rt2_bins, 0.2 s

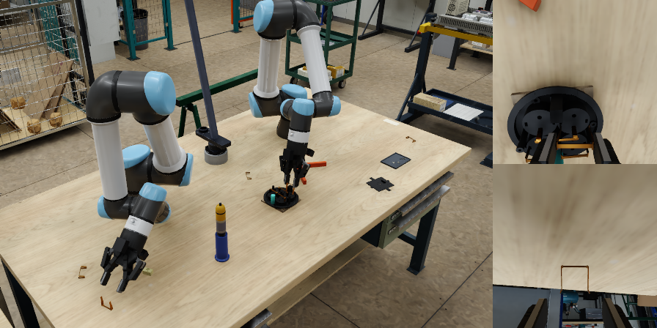R 407 -721 66, 24 -72 -65, 95 31 0, 53. L 417 15 87, 11 -28 -95, 99 1 12, 35. Camera 1393 -1133 1067, -62 59 -52, 68 73 0

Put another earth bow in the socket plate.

0 128 128 128 128 128 128 98 128 127 125 128 128 128 176
